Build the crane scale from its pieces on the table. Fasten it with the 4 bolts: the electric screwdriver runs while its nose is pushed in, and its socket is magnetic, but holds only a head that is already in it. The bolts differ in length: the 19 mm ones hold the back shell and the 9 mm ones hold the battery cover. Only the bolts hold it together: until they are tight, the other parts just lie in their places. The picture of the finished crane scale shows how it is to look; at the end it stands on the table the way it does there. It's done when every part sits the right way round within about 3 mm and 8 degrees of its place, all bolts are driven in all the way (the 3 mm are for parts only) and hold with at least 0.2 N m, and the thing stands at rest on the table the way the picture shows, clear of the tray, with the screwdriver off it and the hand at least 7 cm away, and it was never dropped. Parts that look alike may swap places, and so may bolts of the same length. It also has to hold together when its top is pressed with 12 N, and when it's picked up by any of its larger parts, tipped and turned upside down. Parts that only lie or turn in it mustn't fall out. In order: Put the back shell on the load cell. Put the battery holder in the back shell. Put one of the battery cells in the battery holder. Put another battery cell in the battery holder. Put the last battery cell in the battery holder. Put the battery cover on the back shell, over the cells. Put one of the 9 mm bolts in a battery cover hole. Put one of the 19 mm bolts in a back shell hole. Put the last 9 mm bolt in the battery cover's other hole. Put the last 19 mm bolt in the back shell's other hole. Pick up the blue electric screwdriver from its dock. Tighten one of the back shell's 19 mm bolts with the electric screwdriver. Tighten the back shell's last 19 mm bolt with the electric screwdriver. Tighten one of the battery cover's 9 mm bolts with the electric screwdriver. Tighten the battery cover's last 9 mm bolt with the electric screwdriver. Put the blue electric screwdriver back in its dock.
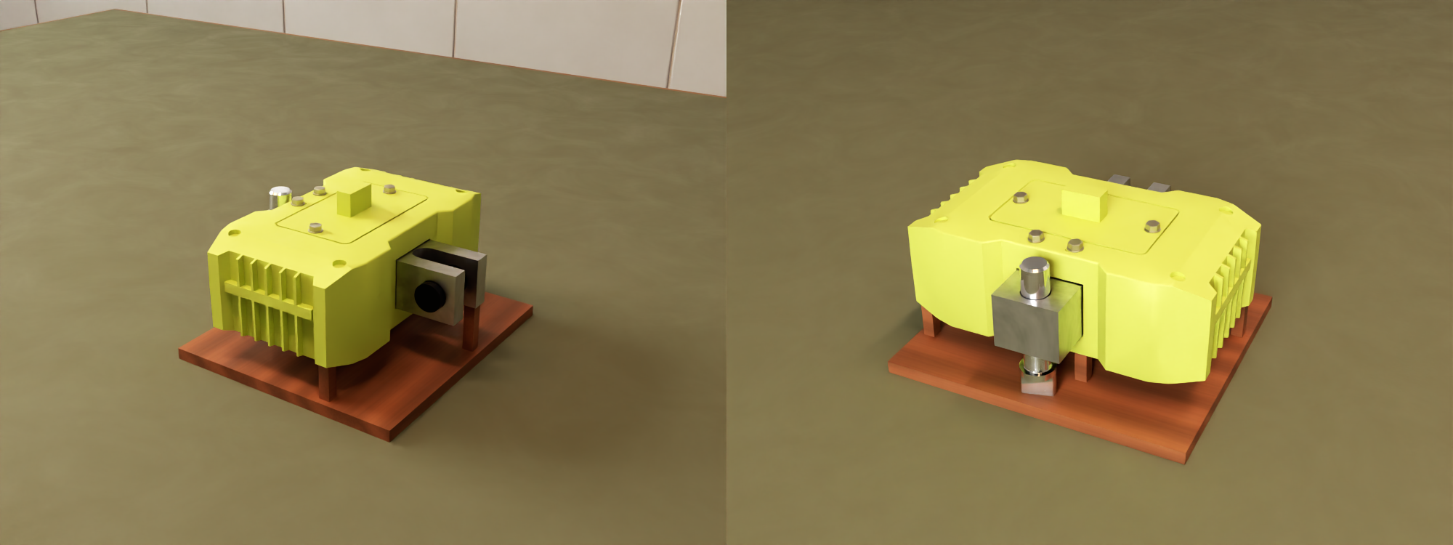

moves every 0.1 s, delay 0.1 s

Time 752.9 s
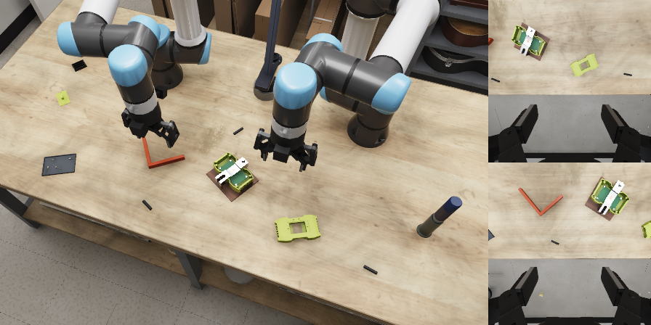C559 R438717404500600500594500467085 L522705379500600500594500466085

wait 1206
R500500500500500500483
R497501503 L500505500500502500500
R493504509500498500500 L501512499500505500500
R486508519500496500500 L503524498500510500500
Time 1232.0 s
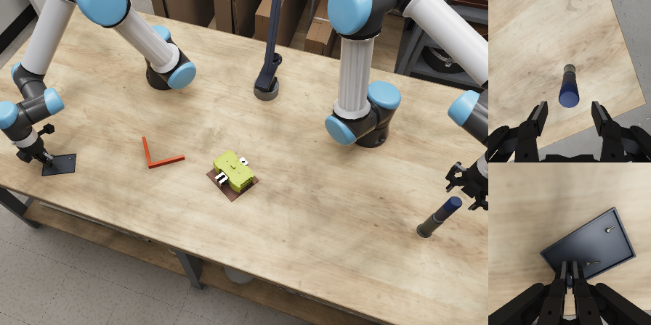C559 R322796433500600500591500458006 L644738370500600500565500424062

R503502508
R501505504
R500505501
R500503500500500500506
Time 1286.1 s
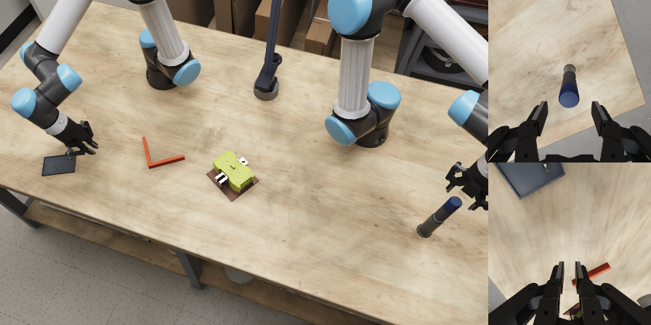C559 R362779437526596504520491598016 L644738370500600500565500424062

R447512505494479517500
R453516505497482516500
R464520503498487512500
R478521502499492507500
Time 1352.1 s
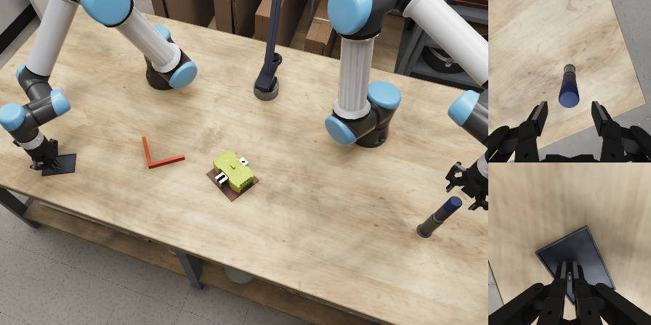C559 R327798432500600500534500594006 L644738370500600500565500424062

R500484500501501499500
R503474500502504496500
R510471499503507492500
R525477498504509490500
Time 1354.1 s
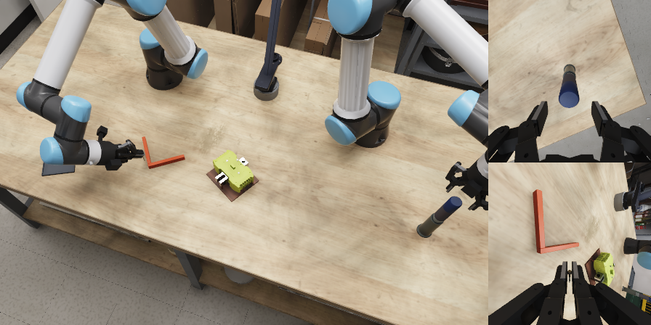C559 R416771427563565543568428511006 L644738370500600500565500424062

R555495498524509501500
R554496499525509502500
R552497500525509502500
R553498499526508504500
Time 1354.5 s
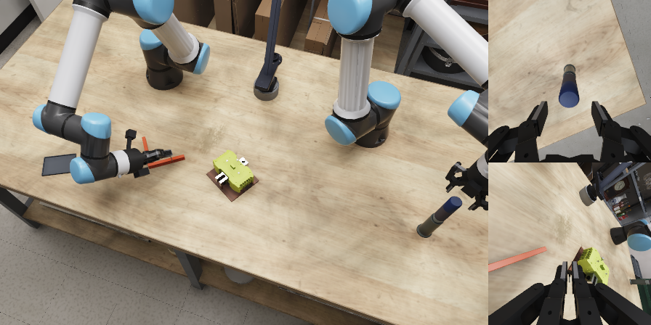C559 R440769426568549555569432476006 L644738370500600500565500424062

R552499498526507505500
R554500497527506506500
R554501497526506507500 L500500500
R555500496527505509500
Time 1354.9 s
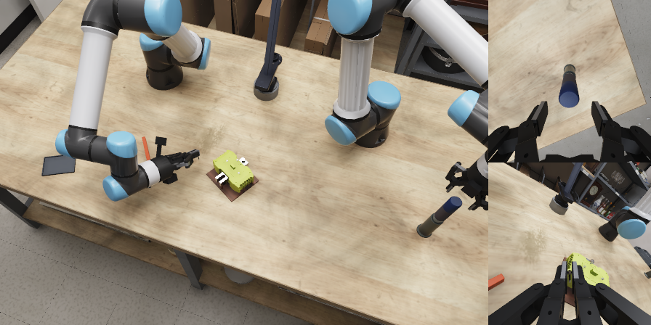C559 R463769425570532564571454446006 L644738370500600500565500424062

R552500495527504510500
R551501496526503510500
R545503497523503509500
R532510498516503506500
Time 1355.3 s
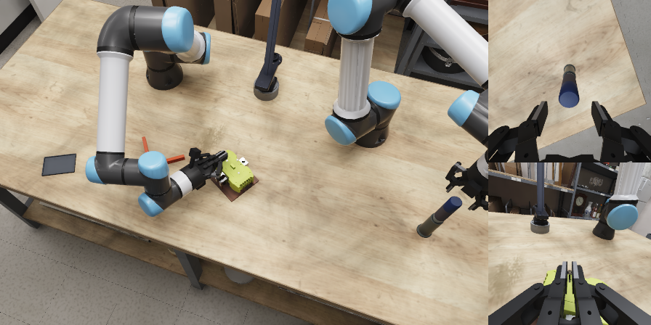C559 R485769424569517571572489432006 L644738370500600500565500424062

R519516499509502503500
R509518499
R503515499
hold
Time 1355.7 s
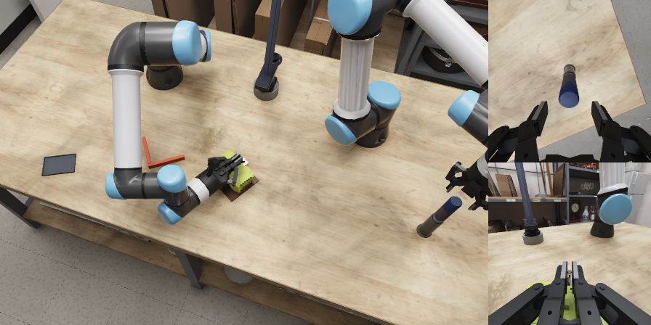C559 R493775423570511571571500430006 L644738371500600500565500424062

R500502500
hold
hold
hold
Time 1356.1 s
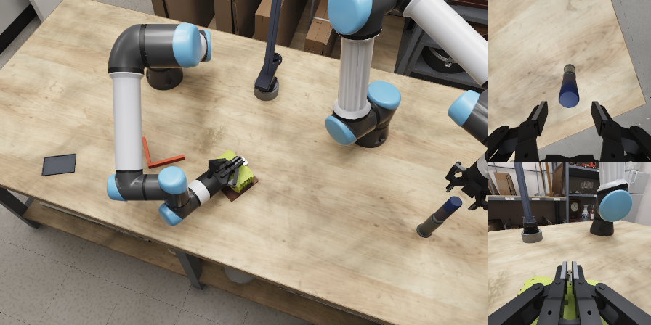C559 R493776423570512571571500430006 L644738370500600500565500424062

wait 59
R500501500499500501500
R500501500499500502500
R501502500
R501503500
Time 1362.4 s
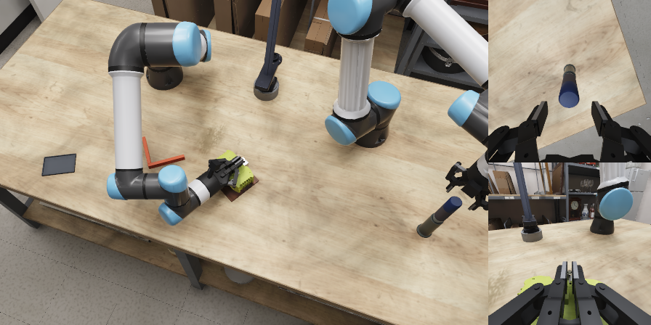C559 R493777423570514571571500430006 L644738370500600500565500424062

R500503500
R499503500
R500504500
R500500500
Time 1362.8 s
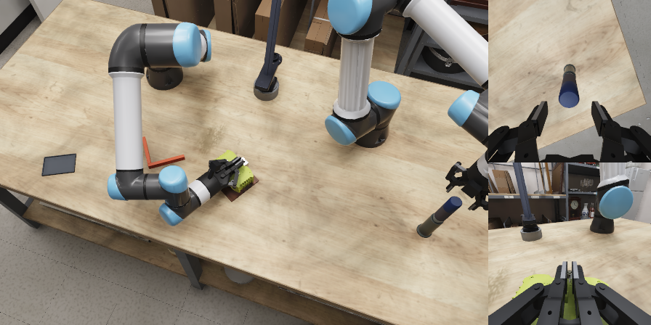C559 R493778423570513570571500430006 L644738370500600500565500424062

hold
hold
hold
hold
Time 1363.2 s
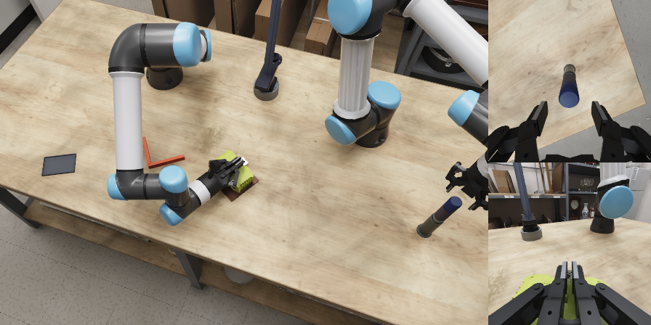C559 R493777423570514570571500430006 L644738370500600500565500424062

hold
hold
hold
hold
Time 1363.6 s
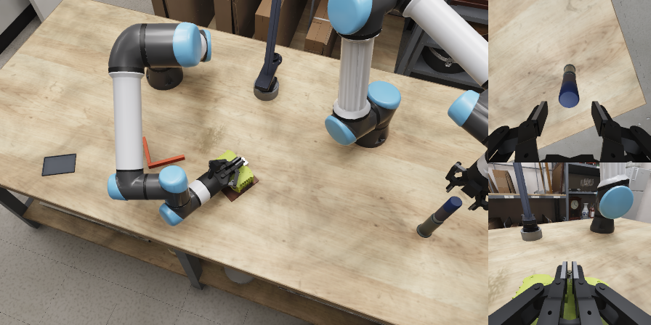C559 R493777423570514570571500430006 L644738370500600500565500424062

hold
hold
hold
hold
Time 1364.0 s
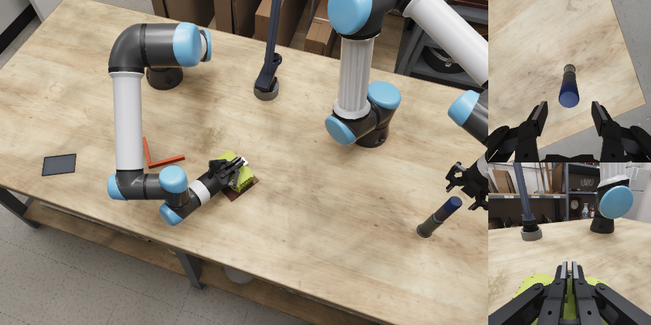C559 R493777423570514570571500430006 L644738370500600500565500424062

hold
hold
hold
hold
hold
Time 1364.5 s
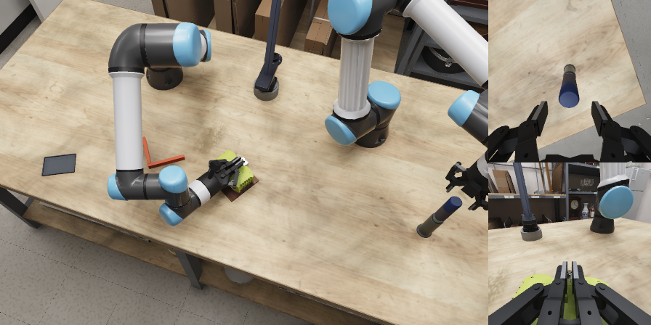C559 R493777423570514570571500430006 L644738370500600500565500424062

hold
hold
hold
hold
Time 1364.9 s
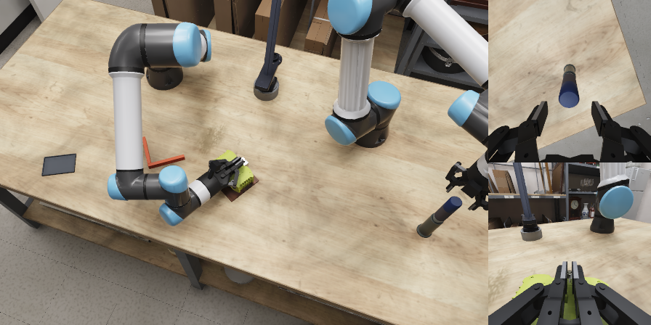C559 R493777423570514570571500430006 L644738370500600500565500424062

hold
hold
hold
hold
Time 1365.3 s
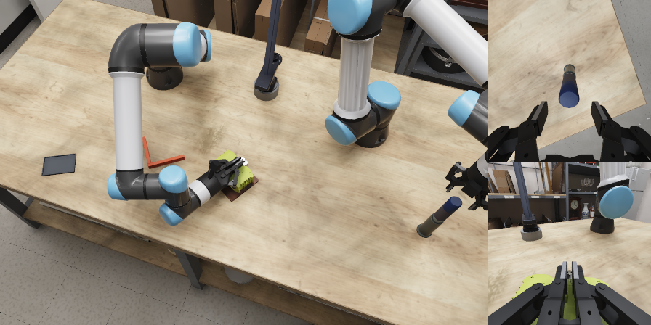C559 R493777423570514570571500430006 L644738370500600500565500424062

hold
hold
hold
hold
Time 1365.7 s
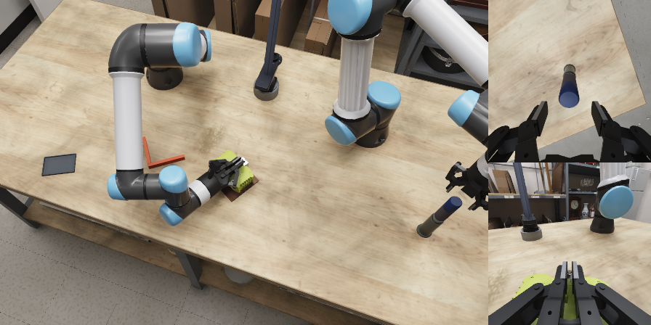C559 R493777423570514570571500430006 L644738370500600500565500424062

hold
hold
hold
hold
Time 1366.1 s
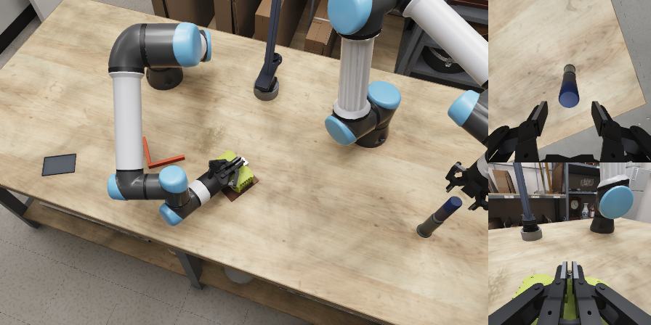C559 R493777423570514570571500430006 L644738370500600500565500424062

hold
hold
hold
hold
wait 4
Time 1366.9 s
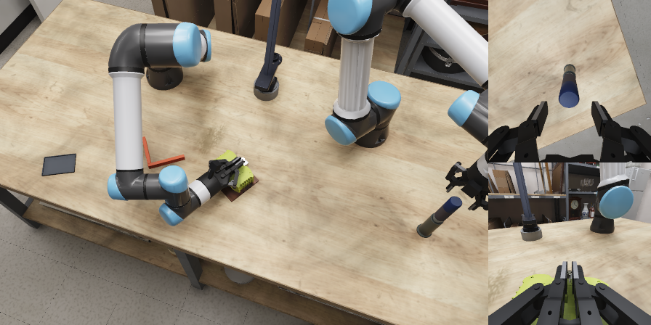C559 R493777423570514570571500430006 L644738370500600500565500424062

hold
hold
hold
hold
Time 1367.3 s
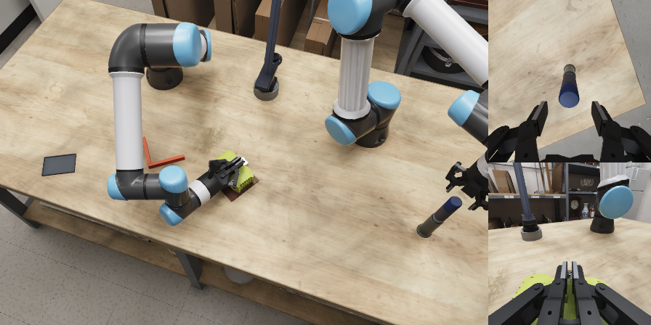C559 R493777423570514570571500430006 L644738370500600500565500424062

hold
hold
hold
hold
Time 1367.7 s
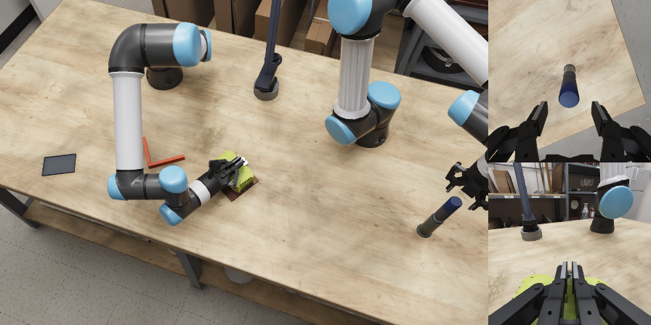C559 R493777423570514570571500430006 L644738370500600500565500424062

hold
hold
hold
hold
hold
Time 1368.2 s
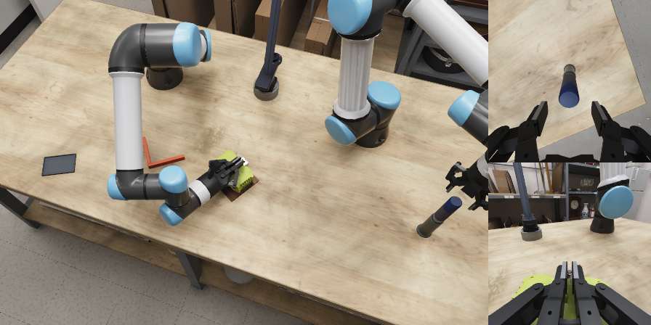C559 R493777423570514570571500430006 L644738370500600500565500424062

hold
hold
hold
R500501500499501499500
R500501500498501499500
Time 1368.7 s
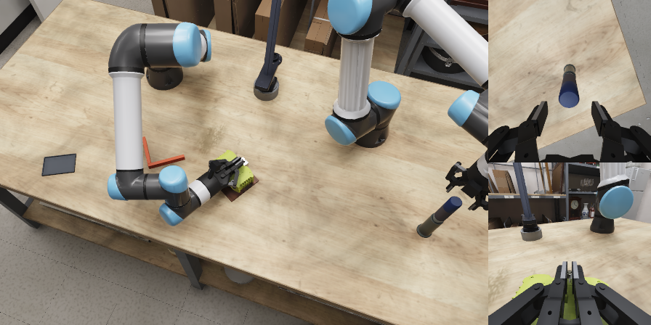C559 R493777423570514570571500430006 L644738370500600500565500424062

R500501501
R500501501
R500502501
hold
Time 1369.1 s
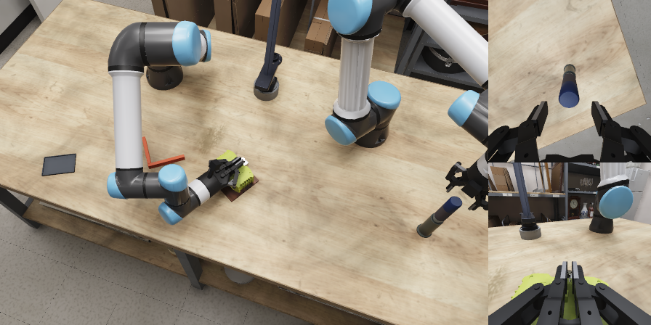C559 R493778423570514570570498429006 L644738370500600500565500424062

R500501500
R500501500
hold
hold
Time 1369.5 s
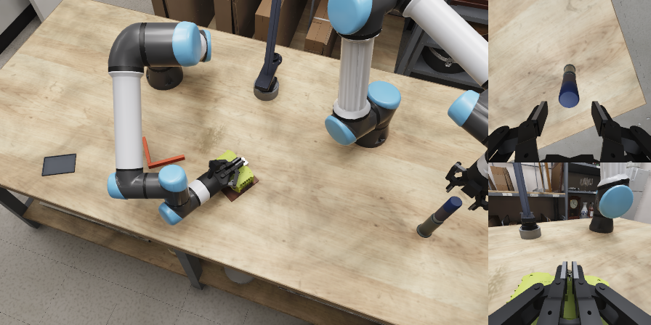C559 R493778423570514570570499429006 L644738370500600500565500424062

hold
hold
hold
hold
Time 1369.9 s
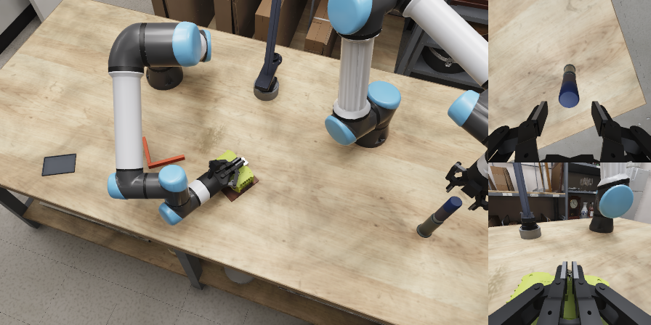C559 R493778423570514570570499429006 L644738370500600500565500424062

hold
hold
hold
hold
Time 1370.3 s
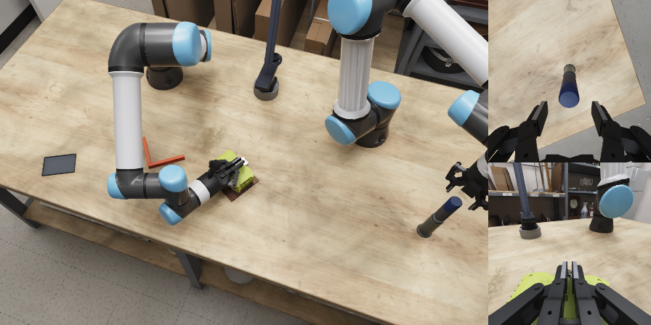C559 R493778423570514570570499429006 L644738370500600500565500424062

hold
hold
hold
hold
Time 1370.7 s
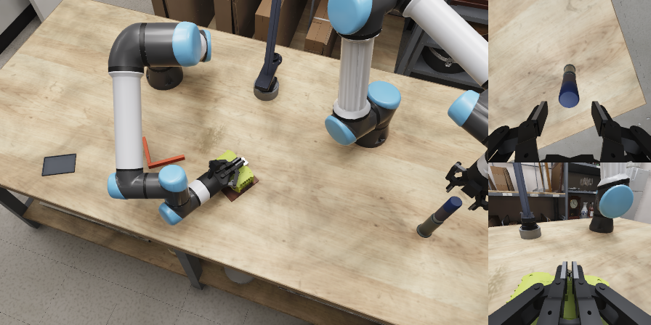C559 R493778423570514570570499429006 L644738370500600500565500424062

hold
hold
hold
hold
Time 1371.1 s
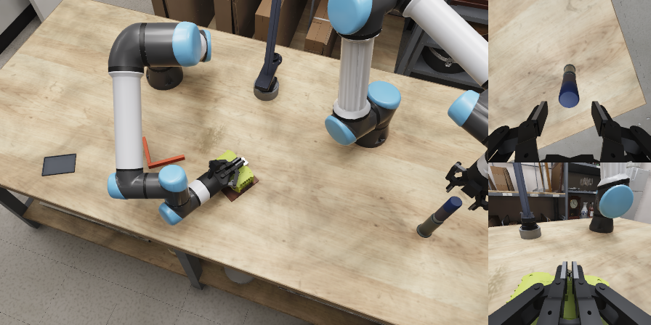C559 R493778423570514570570499429006 L644738370500600500565500424062

hold
hold
hold
hold
